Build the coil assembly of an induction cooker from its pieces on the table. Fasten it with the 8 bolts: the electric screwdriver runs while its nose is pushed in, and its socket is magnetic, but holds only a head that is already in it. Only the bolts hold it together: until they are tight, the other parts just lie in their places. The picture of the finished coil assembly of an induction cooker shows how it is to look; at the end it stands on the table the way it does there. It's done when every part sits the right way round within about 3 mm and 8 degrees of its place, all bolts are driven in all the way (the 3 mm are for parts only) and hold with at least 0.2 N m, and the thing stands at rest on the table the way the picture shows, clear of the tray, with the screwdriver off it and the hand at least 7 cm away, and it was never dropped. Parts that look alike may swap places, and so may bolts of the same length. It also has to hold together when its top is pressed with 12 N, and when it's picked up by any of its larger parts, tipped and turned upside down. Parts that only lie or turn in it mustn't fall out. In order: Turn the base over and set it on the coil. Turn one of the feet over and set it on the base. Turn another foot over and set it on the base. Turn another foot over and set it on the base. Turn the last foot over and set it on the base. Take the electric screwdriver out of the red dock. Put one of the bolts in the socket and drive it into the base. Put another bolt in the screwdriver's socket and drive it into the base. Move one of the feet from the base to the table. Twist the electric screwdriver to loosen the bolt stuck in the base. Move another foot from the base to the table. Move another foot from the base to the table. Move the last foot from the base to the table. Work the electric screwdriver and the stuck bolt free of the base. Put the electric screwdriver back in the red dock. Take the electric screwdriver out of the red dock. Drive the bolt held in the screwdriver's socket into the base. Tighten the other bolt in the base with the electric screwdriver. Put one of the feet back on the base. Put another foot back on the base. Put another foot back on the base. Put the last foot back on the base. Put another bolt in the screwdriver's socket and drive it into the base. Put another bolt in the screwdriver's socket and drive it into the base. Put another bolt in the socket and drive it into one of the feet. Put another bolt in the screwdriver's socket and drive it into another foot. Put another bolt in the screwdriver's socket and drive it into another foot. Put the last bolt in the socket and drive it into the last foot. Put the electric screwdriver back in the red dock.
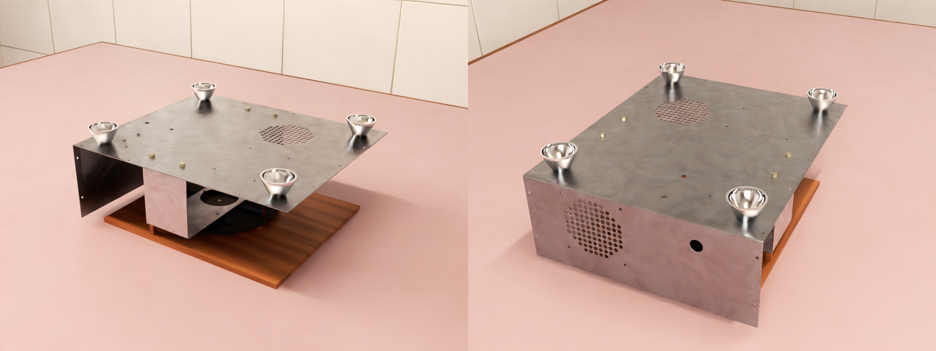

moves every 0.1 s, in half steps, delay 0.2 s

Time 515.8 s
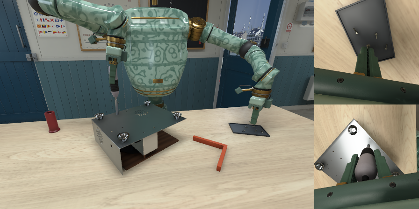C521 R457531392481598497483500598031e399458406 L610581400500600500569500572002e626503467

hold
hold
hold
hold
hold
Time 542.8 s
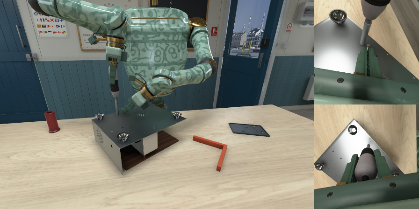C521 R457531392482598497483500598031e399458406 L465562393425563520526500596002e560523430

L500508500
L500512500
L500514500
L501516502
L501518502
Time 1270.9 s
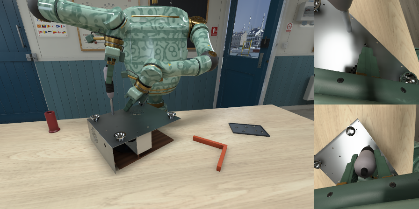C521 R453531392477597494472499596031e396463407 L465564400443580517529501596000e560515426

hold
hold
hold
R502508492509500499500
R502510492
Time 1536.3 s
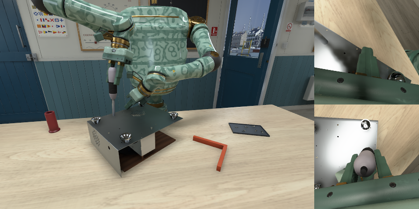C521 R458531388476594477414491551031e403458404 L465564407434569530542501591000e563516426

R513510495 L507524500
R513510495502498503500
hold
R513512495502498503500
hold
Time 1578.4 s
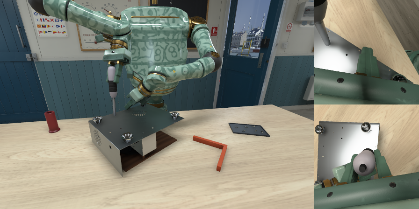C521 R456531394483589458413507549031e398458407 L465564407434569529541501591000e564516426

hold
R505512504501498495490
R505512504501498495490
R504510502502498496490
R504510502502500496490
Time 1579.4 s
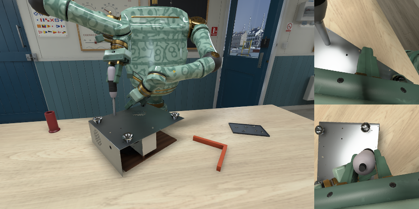C521 R456531394483589457413507549031e399458407 L465564407434569529541501591000e564516426

hold
hold
hold
hold
hold
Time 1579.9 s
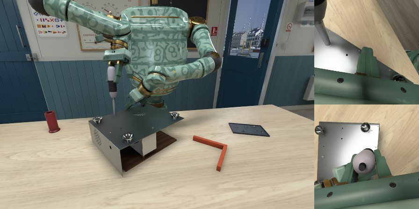C521 R456532394483589457413507549031e399458406 L465564407434569529541501591000e564516426

hold
hold
hold
hold
hold
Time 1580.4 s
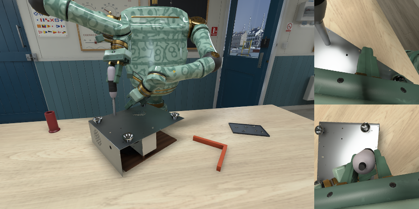C521 R456532394483589457413507549031e399458406 L465564407434569529541501591000e564516426

R505510504
hold
R504510507501498495500
hold
R503510505501498495500
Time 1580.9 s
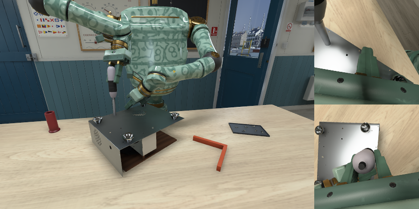C521 R456532394483589457413507549031e399458406 L465564407434569529541501591000e564516426

R503510505
R504510507
R504512507501498495500
R504512507500498493500
hold
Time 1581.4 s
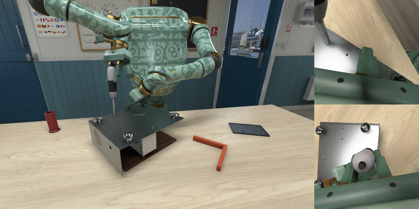C521 R456532394483588456413507549031e399458406 L465564407434569530541501591000e564516426

hold
hold
hold
hold
hold
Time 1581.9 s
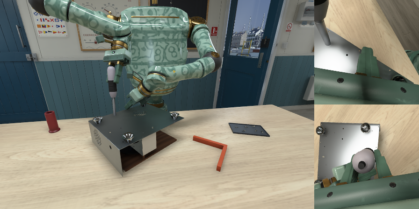C521 R456532395483588455413508549031e399458406 L465564407434569530541501591000e564516426

hold
hold
hold
hold
hold
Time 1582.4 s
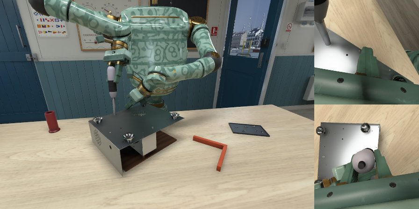C521 R456532395483588455413508549031e399458406 L465564407434569529541501591000e564516426

hold
hold
hold
hold
hold
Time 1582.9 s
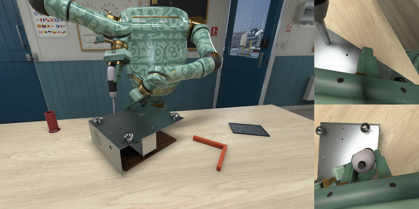C521 R456532395483588455413508549031e399458406 L465564407434569530541501591000e564516426

R505512504501498495500
hold
hold
hold
hold
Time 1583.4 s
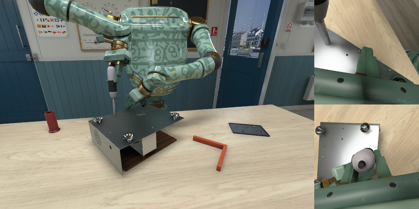C521 R456532395483588455413508548031e399458406 L465564407434569529541501591000e564516426

hold
hold
hold
hold
hold
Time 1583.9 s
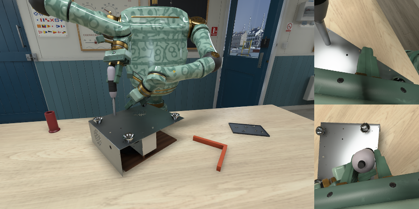C521 R456532395483587454413508548031e399458406 L465564407434569529541501591000e564516426

hold
R505512504
hold
hold
hold
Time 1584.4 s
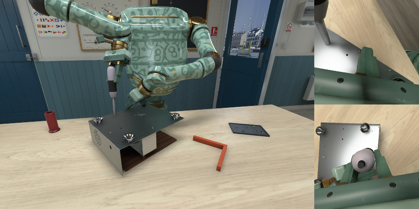C521 R456532395483587455413508549031e400458406 L465564407434569529541501591000e564516426

hold
hold
hold
hold
hold
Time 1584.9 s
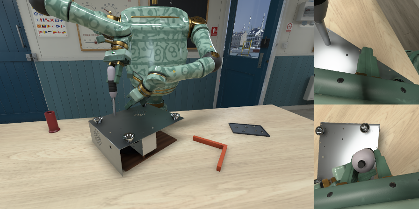C521 R456532395483587454413508548031e400458406 L465564407434569529541501591000e564516426

hold
hold
hold
hold
hold
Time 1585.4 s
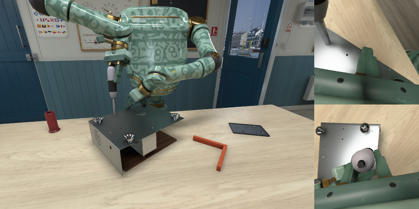C521 R456532395483587454413508549031e400458406 L465564407434569529541501591000e564516426

hold
hold
hold
hold
hold
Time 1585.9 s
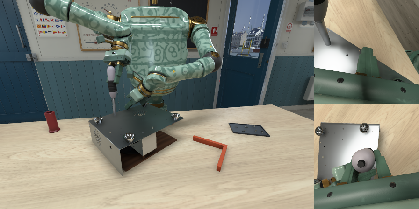C521 R456532395483587455413508549031e400458406 L465564407434569530541501591000e564516426

hold
hold
hold
hold
hold
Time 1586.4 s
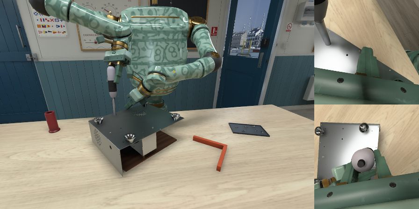C521 R456532395483587454413508548031e400458406 L465564407434569529541501591000e564516426

hold
R505510504503500493500
hold
hold
hold
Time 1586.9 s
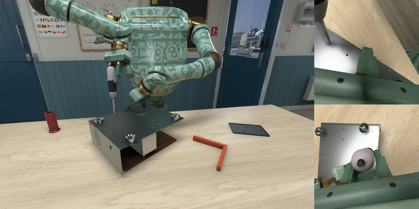C521 R456532395483587454413509549031e400458406 L465564407434569529541501591000e564516426

hold
hold
hold
hold
hold
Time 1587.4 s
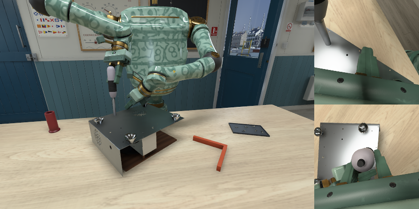C521 R456532395482587455413508549031e400458406 L465564407434569530541501591000e564516426

hold
hold
hold
hold
hold
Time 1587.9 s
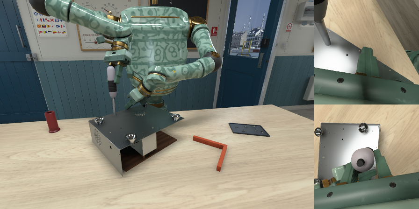C521 R456532395483587454413509549031e400458406 L465564407434569529541501591000e564516426

hold
hold
hold
hold
hold
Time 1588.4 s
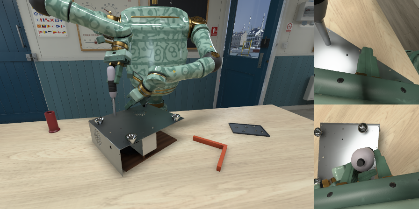C521 R456532395483587454413509549031e400458406 L465564407434569529541501591000e564516426

hold
hold
hold
hold
hold
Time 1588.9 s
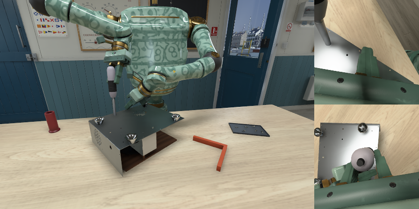C521 R456532395483587454413509549031e400458406 L465564407434569529541501591000e564516426

hold
hold
hold
hold
hold
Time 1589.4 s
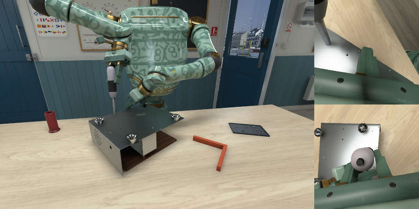C521 R456532395483587454413509549031e400458406 L465564407434569529541501591000e564516426

hold
hold
hold
hold
hold
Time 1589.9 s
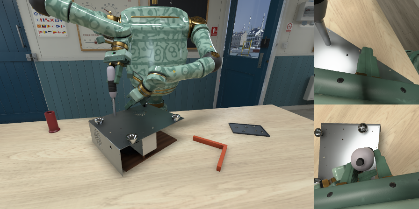C521 R456532395483587454413509549031e400459406 L465564407434569529541501591000e564516426

hold
hold
hold
hold
hold
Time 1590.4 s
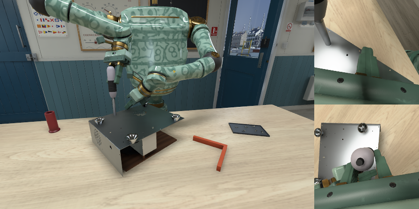C521 R456532395483587454413509549031e400459406 L465564407434569529541501591000e564516426

hold
hold
hold
hold
hold
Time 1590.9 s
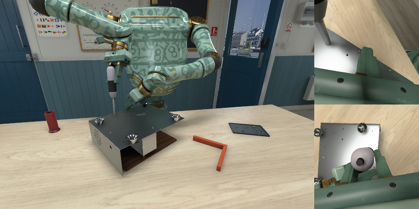C521 R456532395483587454413509549031e400459406 L465564407434569529541501591000e564516426

hold
hold
hold
hold
hold
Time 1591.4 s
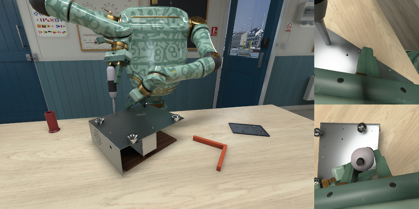C521 R456532395483587454413508549031e400459406 L465564407434569529541501591000e564516426

hold
hold
hold
hold
hold
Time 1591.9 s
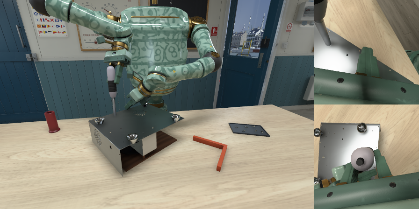C521 R456532395483587454413509549031e400459406 L465564407434569529541501591000e564516426

hold
hold
hold
hold
hold
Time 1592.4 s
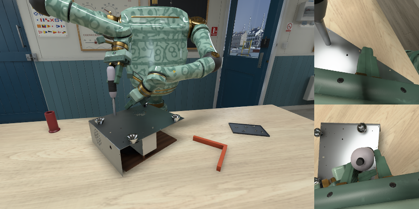C521 R456532395483587454413509549031e400459406 L465564407434569529541501591000e564516426

hold
hold
hold
hold
hold
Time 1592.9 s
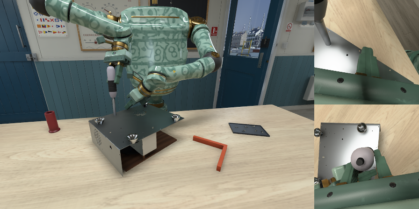C521 R456532395483587454413509549031e400459406 L465564407434569529541501591000e564516426

hold
hold
hold
hold
hold
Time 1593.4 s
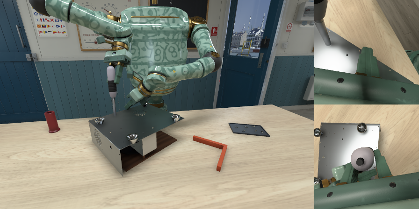C521 R456532395483587454413509549031e400459406 L465564407434569529541501591000e564516426

hold
hold
hold
hold
hold
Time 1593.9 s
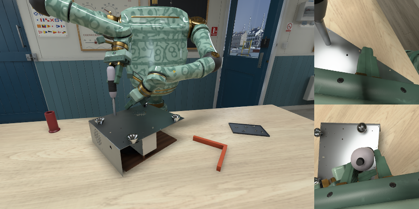C521 R456532395483587454413509549031e400459406 L465564407434569529541501591000e564516426

hold
hold
hold
hold
hold
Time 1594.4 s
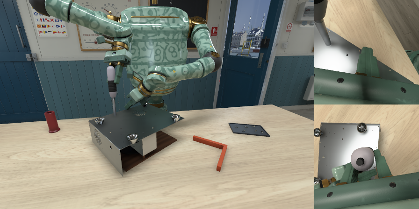C521 R456532395483587454413509549031e400459406 L465564407434569529541501591000e564516426

hold
hold
hold
hold
hold
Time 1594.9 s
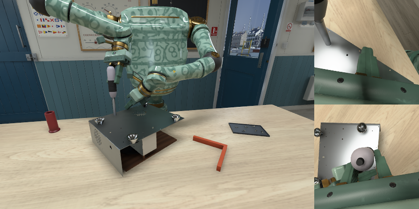C521 R456532395483587454413509549031e400459406 L465564407434569529541501591000e564516426

hold
hold
hold
hold
hold
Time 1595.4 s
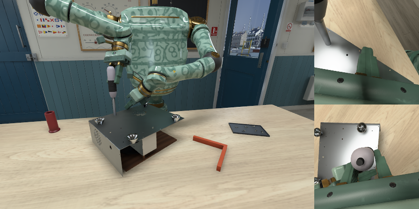C521 R456532395483587454413509549031e400459406 L465564407434569529541501591000e564516426

hold
hold
hold
hold
hold
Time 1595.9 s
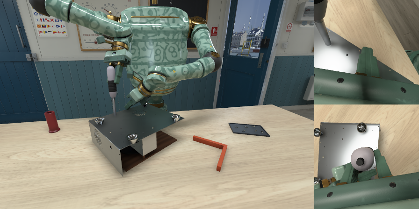C521 R456532395483587454413509549031e400459406 L465564407434569529541501591000e564516426

hold
hold
hold
hold
hold
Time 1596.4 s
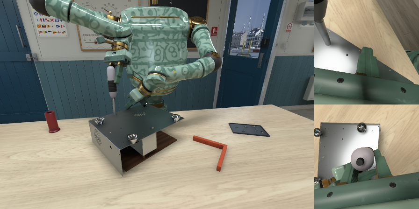C521 R456532395483587454413509549031e400459406 L465564407434569529541501591000e564516426

hold
hold
hold
hold
hold
